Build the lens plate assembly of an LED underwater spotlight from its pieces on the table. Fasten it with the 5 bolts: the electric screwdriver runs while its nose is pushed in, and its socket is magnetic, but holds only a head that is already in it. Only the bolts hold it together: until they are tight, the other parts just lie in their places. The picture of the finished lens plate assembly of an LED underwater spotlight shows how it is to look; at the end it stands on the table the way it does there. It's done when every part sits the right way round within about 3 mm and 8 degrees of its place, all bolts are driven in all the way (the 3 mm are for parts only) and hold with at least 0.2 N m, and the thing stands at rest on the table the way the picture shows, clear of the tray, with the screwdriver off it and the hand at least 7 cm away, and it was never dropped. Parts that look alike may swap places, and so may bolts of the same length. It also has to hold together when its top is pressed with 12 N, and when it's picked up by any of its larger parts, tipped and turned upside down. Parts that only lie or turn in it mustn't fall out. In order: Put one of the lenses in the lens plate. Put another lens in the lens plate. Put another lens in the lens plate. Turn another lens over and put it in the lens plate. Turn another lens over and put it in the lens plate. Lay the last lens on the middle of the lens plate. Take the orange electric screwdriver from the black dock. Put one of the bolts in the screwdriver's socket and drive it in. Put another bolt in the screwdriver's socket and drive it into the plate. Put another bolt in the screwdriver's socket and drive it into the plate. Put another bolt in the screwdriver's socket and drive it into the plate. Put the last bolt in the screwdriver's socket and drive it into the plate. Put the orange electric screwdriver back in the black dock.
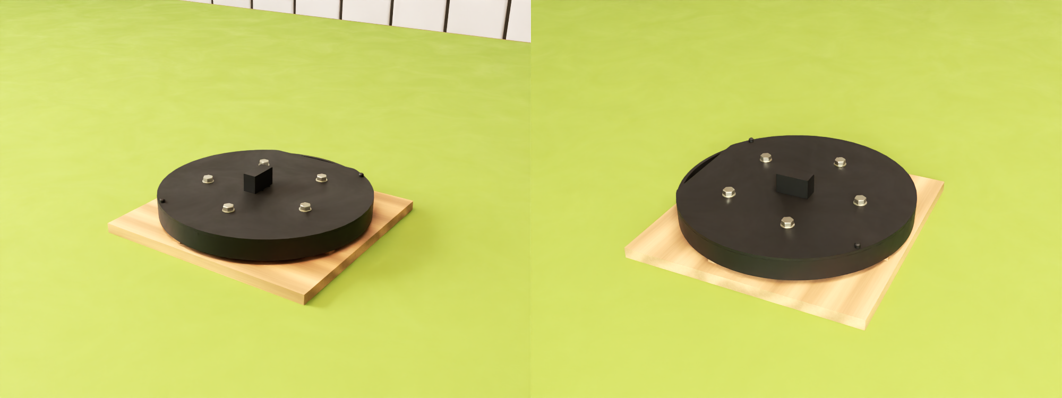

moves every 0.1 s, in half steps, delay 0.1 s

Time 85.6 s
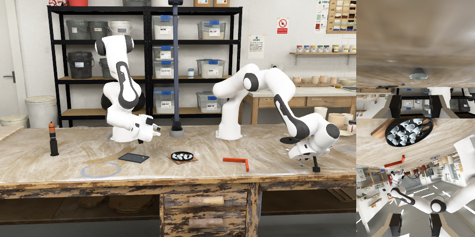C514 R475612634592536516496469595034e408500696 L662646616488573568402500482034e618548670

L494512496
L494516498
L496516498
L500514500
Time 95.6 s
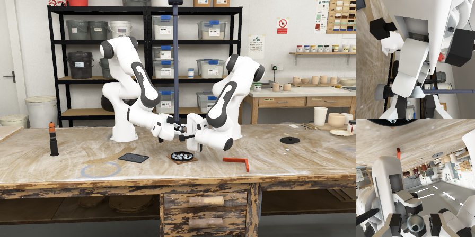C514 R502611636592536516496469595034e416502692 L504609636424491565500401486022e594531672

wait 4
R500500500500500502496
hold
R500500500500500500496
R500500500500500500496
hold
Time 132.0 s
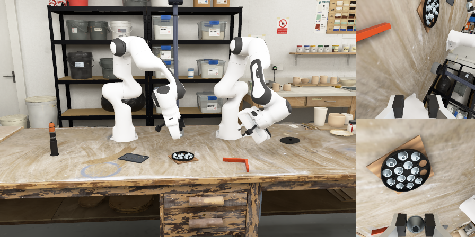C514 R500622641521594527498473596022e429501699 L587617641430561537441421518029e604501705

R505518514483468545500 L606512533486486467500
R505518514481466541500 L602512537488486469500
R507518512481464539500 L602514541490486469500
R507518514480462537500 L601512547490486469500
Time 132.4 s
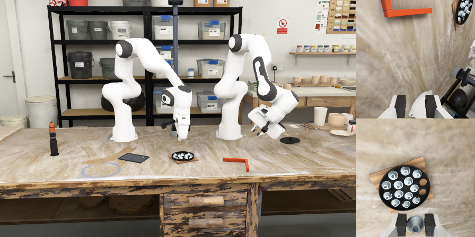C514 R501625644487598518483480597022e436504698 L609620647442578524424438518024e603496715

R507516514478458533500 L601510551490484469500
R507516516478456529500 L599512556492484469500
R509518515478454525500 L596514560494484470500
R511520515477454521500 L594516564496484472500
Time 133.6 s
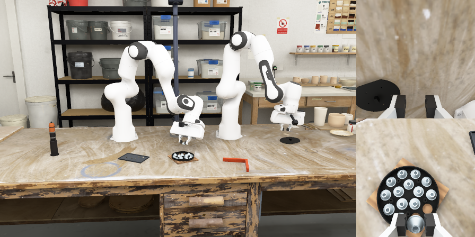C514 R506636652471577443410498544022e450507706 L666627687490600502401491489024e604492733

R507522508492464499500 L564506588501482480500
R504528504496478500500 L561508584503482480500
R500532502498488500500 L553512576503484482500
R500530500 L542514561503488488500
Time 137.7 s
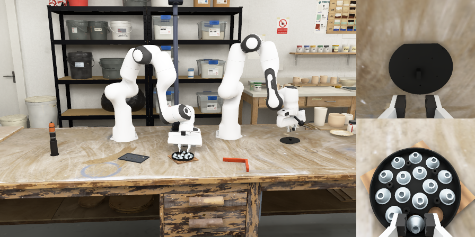C514 R507650654488573432402500518022e456513703 L686637715511599505405512470024e618496732

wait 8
R500498500
hold
hold
R502502500
hold
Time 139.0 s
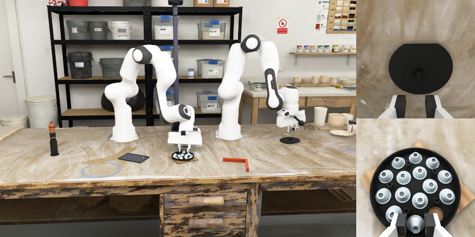C514 R507650654488573432402500518022e456513703 L686637715511599505405512470024e618496732

hold
R500500502
hold
R502500504
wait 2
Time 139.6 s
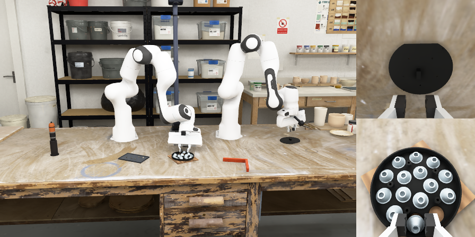C514 R508650655488573432402500518022e456513703 L686637715511599505405512470024e618496732

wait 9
R498500498
hold
R498502498
R500502500
R502502500
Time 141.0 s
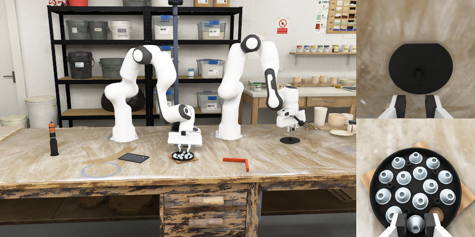C514 R507650655488573432402500518022e456513703 L686637715511599505405512470024e618496732

R502502502
hold
R500502504
hold
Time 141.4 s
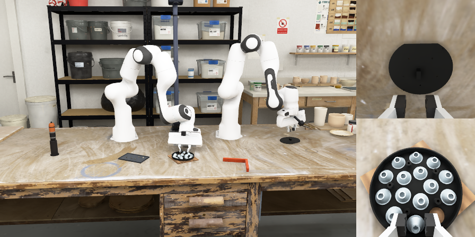C514 R508650655488573432402500518022e457513703 L686637715511599505405512470024e618496732

R502500504
hold
hold
R500500500
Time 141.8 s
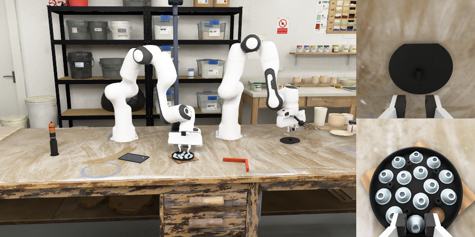C514 R508650655488573432402500518022e457513703 L686637715511599505405512470024e618496732

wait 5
R500500500500500500514
R500500500500500500504
hold
R500502500500500500496
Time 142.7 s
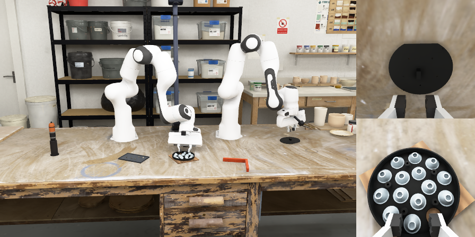C514 R508650655488573432402500518033e457513703 L686637715511599505405512470024e618496732

hold
hold
R500502500500500500497
R500500500
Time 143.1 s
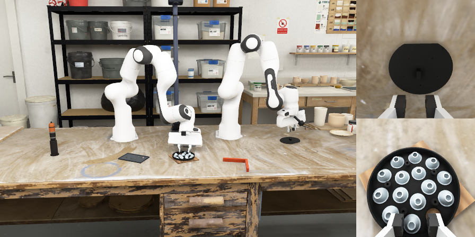C514 R508650655488573432402500518028e457513703 L686637715511599505405512470024e618496732

hold
hold
hold
hold
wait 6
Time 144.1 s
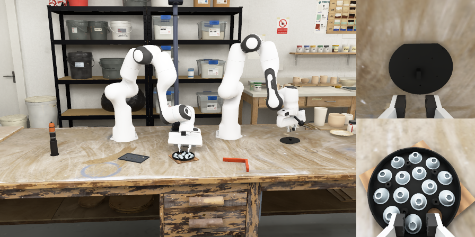C514 R508650655488573432402500518025e457513703 L686637715511599505405512470024e618496732

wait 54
L500510500
L500520502
L498536504500498502500
L498542506
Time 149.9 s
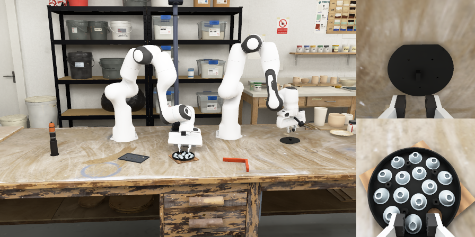C514 R508650655488573432402500518025e457513703 L686639716511599505405512470024e619497730

L498544504502498500500
L500538502
L500530500
L500524502
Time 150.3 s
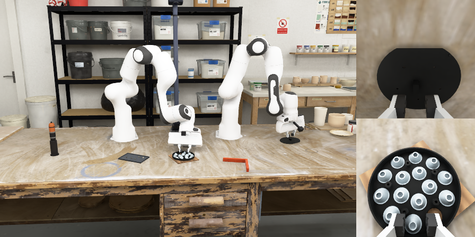C514 R508650655488573432402500518025e457513703 L686647716511599505406512469024e627501726

L502518500
L502514500
L502508500
L502504502
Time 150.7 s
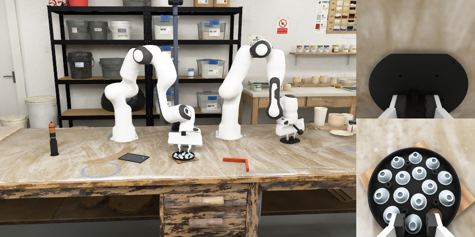C514 R508650655488573432402500518025e457513703 L686651716511599506406512469024e632504724

L500504502
hold
hold
hold
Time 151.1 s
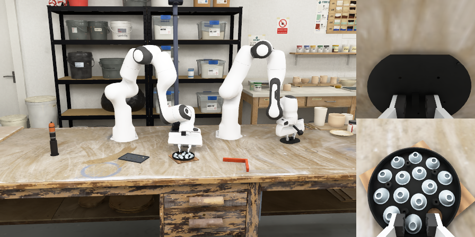C514 R508650655488573432402500518025e457513703 L686652717511599505406512469024e632505724

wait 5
L500500500500500500476
hold
hold
hold
hold
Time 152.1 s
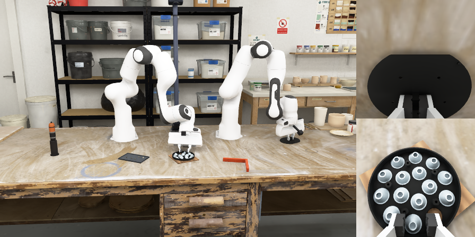C514 R508650655488573432402500518025e457513703 L686652717511599505406512469007e632505724

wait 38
R500492500 L500494500
R500482498 L500484502
R500460500 L500462500
R498438502 L500442498
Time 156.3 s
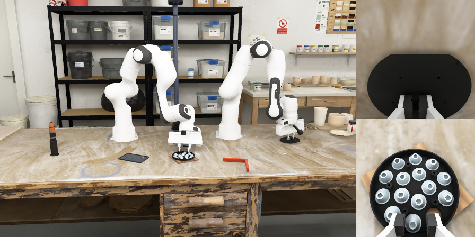C514 R508649655488573432402500517025e456512704 L686651717511599505406512469007e631504724

R502414502 L495434488500506502500
R502398502 L486440475500512502500
R502388500 L473458452500524502500
R500388498 L462478433500536502500
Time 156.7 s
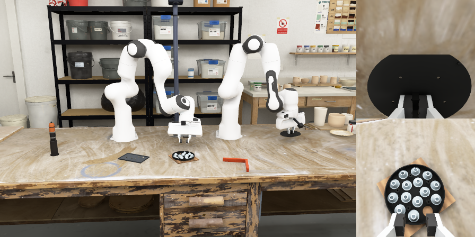C514 R508632656489573432401500517025e446503710 L685639714511599504404512473007e619496730

R496390498 L453492415500544502500
R496388500 L446498406500550502500
R496386500 L438498406500554502500
R494386502 L431498413500554502500
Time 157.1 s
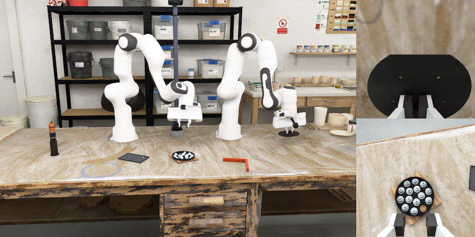C514 R507609656489573432401501517025e432494721 L676636698511599502401510503007e613495729

R492390499504502500500 L431496421500554502500
R486396495508502499530 L431494425500556502500
R467412486520504497500 L431494427500556502500
R439432478530504494500 L431496427500554502500
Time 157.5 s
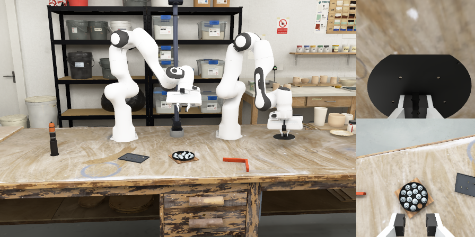C514 R505587656489575434401500517026e418490732 L661635681509600498410509542007e608494727

R420458471541506491500 L428498433500554504500
R410478468549508489500e439502508 L428498437500556502500
R404492468553510489500 L426496441500556502500
R400498469553510487500 L425496447500554502500
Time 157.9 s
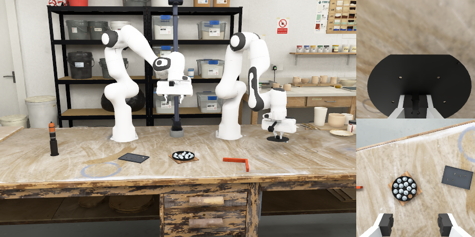C514 R490577650491590457402501521055e405490737 L646634667507600496433508574007e604494724

R396502473551512487500 L425494449500554502500
R393502477551516487500 L427496451500556502500
R393502481549518487500 L427496455502556502500
R391500485547518485500 L424498459502554502500
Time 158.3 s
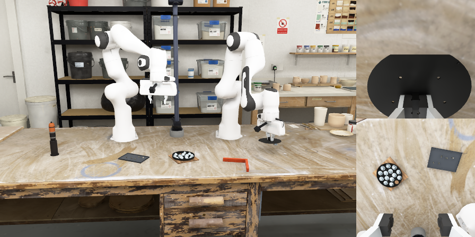C514 R469577645499600493404501528055e397491736 L631633656504600494468507595007e600493722

R391496487545520483500 L420498463500554500500
R391494487543522483500 L418500467500556500500
R388496491541524483500 L420498469502556500500
R384498497539526482500 L422496471502554502500
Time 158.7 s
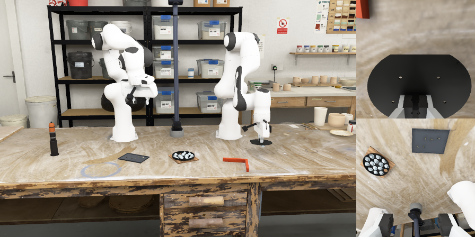C514 R447576642513596523409502541055e393491734 L614633648502600494508506599007e597494720

R386498501537528482500 L422494473502554502500
R392496501535530480500e502500472 L421496479500556500500
R394500503533530478500 L423500479500556500500
R389502507531532478500 L423502479500554500500
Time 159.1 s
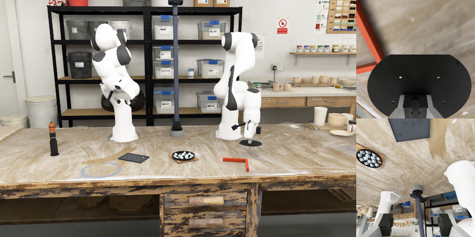C514 R424575642532584543419502558055e393492731 L597632643499600495547504588007e594494718

R387502509527534478500 L423502481502554500500
R389500511525536478500 L423502485502556500500
R391500513522538477500 L425500487502556500500
R393498517520538477500 L422496491500554500500
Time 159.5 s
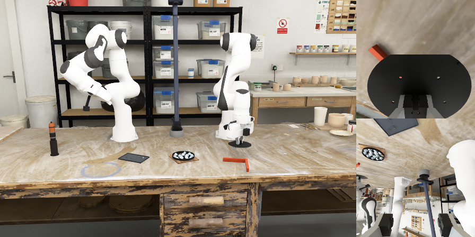C514 R401575643557568547435502576055e395492724 L581632640499600497578503562007e592495715

R392498523518540477500 L420492493500554500500
R396500529516542477500 L418496495500554500500
R396500531511544479500e519522419 L418498497502556500500
R396498531509544479500 L420500501502556500500
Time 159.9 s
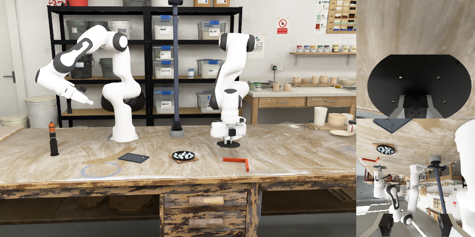C514 R379575648579552533460501592055e400493712 L565631638498600498596502527007e589496712

R396498531507546480500 L422500503500554500500e499508480
R394500533505548480500 L420500505500554500500
R396504535503548482500 L419500507500554500500
R395510541501550482500e442534460 L417498507500556500500
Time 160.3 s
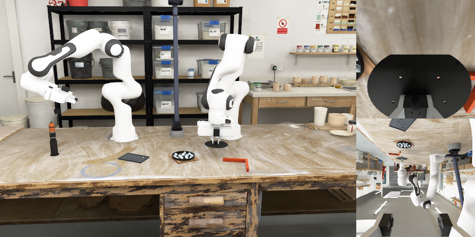C514 R358574654592539506492501600055e398499699 L548631639499600499599501486007e588498708

R397506545499552484500 L421498513500556500500
R397500549499552486500e439526488 L421498517500554500500
R399496550499554490500 L421498515500554500500
R401500548499554490500e445518506 L417498515500554500500
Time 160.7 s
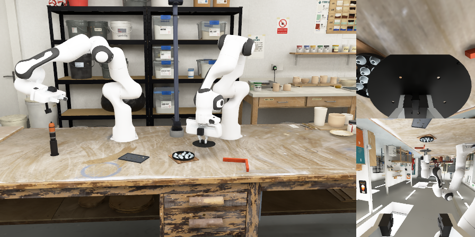C514 R336574664592528472529501596055e385505694 L532631641499600499585500448007e586500704

R405504548497554492500 L417496515500554500500
R411516544496552494500e453518507 L419498517500554500500
R425526537498544496500 L433500514500546500500
R444540526498534498500 L449502513500536502500
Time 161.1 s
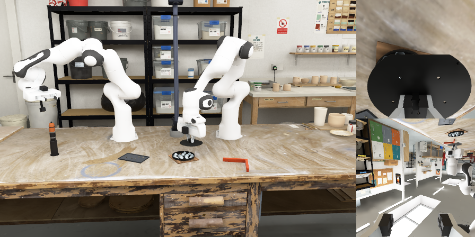C514 R316575673576523439562501578055e375509695 L515630644500600500558500419007e583503699

R461558519498526498500 L467510508500522502500
R471580516500518498500e461540481 L482520505500512502500
R483600511502510498500 L492524501500506500500
R493606508 L498524502
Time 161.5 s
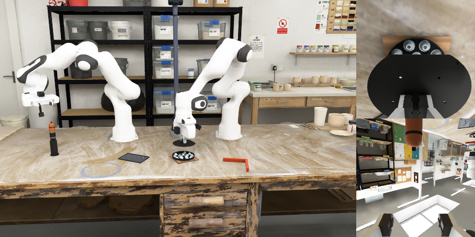C514 R307586678563521425576501565055e367515694 L507633646499600500542500409007e581506694

R498608504500502500500e460558475 L498516502
R498610500
R504596494
R513574489e487538481
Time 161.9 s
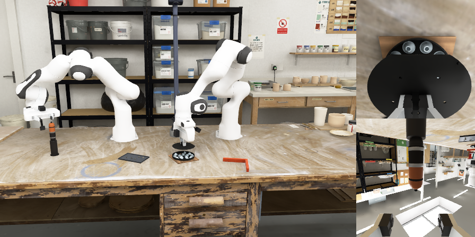C514 R306609679562521425577500564055e358527690 L506636646500600500541500409007e581508692

R523556479
R528550474
R524534475
R517524481
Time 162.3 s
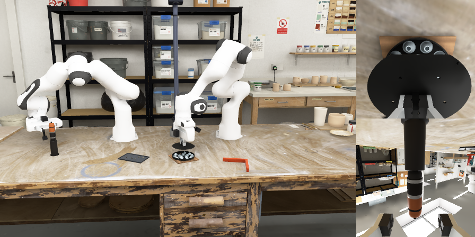C514 R309622676562521424577500563055e356533686 L506636646500600500541500409007e581508692

R509512491
hold
hold
hold
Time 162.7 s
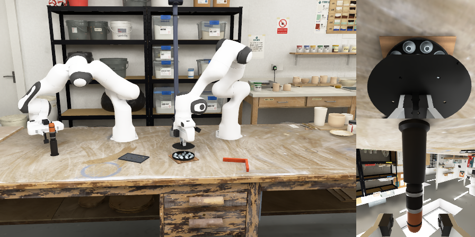C514 R312625673562521424577500563055e357534684 L507636646500600500541500409007e581508692

hold
R500500500
L500500500
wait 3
L498506500496500498500
L498514500490498495500
L498524500484498495500
L500528498484500495500
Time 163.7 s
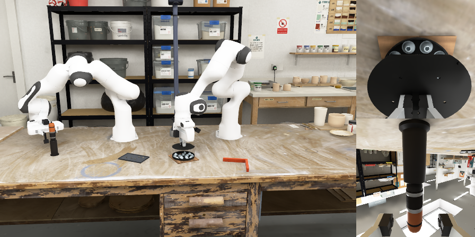C514 R312625673562521424577500563055e357534684 L506637647501600497541497409007e579509692

L500526500488500495500
L500520500
L500518502
L500516500
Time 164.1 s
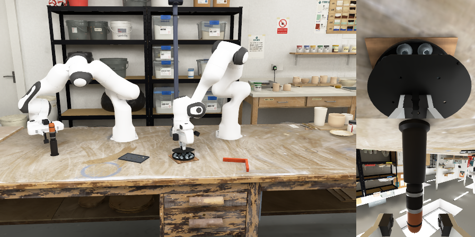C514 R312625673562521424577500563055e357534684 L506642646504599488542488410007e575510691

L500512500
L500510500
L500510504
L500508502
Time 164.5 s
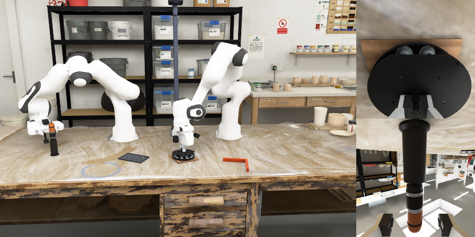C514 R312625673562521424577500563055e357534684 L506645646504599488542488410007e574512689

hold
hold
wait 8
L500504502500502500500
hold
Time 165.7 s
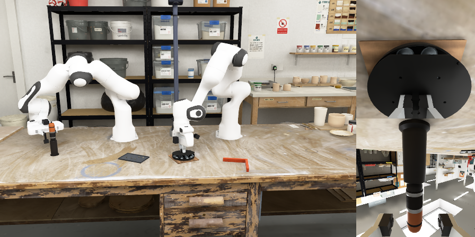C514 R312625673562521424577500563055e357534684 L506646647504599488542488410007e574512689

L500504502500502500500
L500502500
L500504500
hold
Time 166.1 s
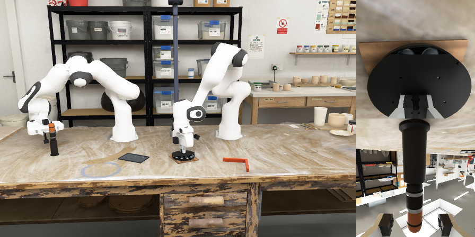C514 R312625673562521424577500563055e357534684 L506647647504599488540488409007e573513688

L500502502
hold
L500502502
L500502502502500500500
L502504500506500502500
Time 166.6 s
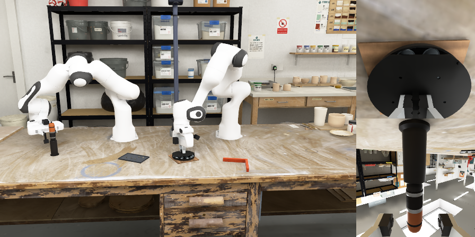C514 R312625673562521424577500563055e357534684 L506647647504599488540488409007e573513688

L502506500510500505500
L502508498512500505500
L500506498510500505500
L498506498510500505500
